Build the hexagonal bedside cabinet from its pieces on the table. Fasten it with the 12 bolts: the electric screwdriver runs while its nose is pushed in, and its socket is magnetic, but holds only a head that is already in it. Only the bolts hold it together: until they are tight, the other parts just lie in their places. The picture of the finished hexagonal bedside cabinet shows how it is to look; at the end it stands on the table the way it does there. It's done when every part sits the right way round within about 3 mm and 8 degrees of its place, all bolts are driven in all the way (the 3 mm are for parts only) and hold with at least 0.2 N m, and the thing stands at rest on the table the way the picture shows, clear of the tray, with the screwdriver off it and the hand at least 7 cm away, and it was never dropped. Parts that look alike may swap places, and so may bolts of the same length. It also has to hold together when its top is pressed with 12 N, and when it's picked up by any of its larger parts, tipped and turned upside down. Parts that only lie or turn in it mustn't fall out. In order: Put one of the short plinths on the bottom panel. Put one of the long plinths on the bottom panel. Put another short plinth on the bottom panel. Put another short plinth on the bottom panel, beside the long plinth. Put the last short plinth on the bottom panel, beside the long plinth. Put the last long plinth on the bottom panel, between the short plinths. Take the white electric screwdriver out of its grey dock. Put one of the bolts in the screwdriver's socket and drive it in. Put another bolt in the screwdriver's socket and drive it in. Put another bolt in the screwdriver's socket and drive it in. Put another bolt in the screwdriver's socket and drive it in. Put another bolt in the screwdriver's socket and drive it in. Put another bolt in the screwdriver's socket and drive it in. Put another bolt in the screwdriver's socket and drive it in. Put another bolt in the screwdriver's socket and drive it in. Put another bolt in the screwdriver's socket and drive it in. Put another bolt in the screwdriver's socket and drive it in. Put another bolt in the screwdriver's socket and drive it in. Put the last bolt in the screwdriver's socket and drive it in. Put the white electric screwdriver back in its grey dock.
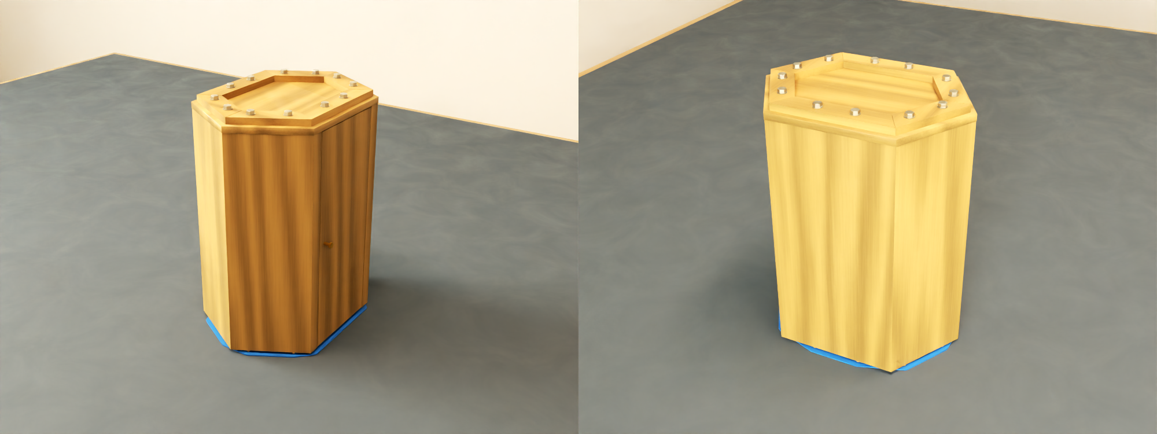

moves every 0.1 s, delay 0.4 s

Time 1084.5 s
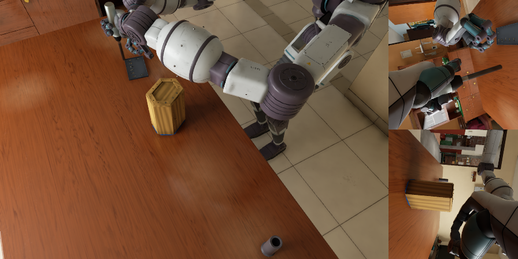C557 R434700476454542421580481443000t524551633i528566635m509555583e507719608 L413662458409542503494494400000t583381597i531456591m507460575e556642375

R495501483494497507500
R496501488497498504500
R497501493498499502500e497499493
R498500497
hold
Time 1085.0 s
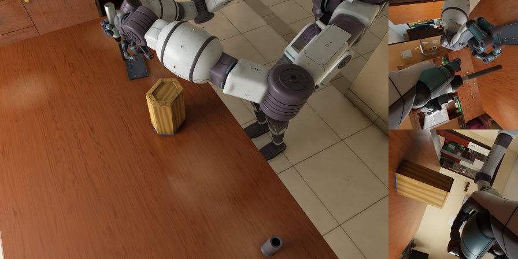C557 R431696463457516411589488455000t524551633i528566635m509555583e507728590 L413662457409542503494494400000t583381597i531456591m507460575e556643375

hold
hold
hold
hold
hold
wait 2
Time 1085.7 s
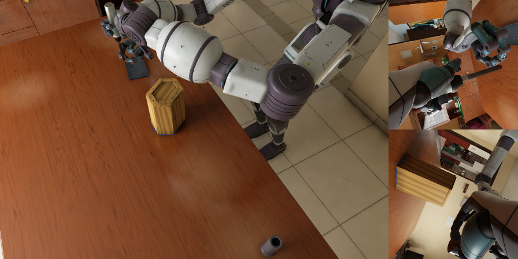C557 R430696461458514410589489456000t524551633i528566635m509555583e506728588 L413662457409542503494494400000t583381597i531456591m507460575e556643375

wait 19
R500500499500499500500
R499500498500497500500
R497500496501494500500
R495500494501491500500
R495499493501489500500
R497499493501491499500
R498498495501494499500
R500497497
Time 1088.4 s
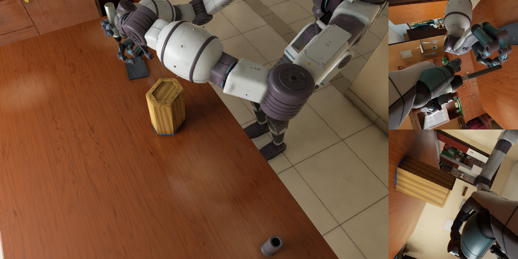C557 R430696460463514408592489461000t524551633i528566635m509555583e505727586 L413662458409542503494494400000t583381597i531456591m507460575e556643375

R501496498
hold
R501498499
R501499500
R501498500
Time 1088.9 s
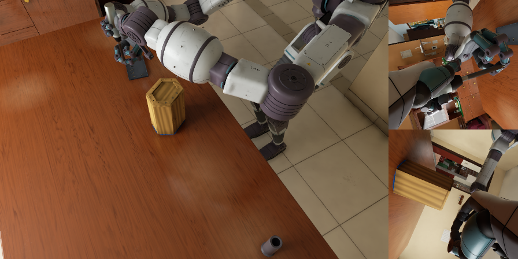C557 R429695457474515405595489472000t524551633i528566635m509555583e499723580 L413662457409542503494494400000t583381597i531456591m507460575e556643375

hold
R500499500
R499499500
R499499499
R501499499
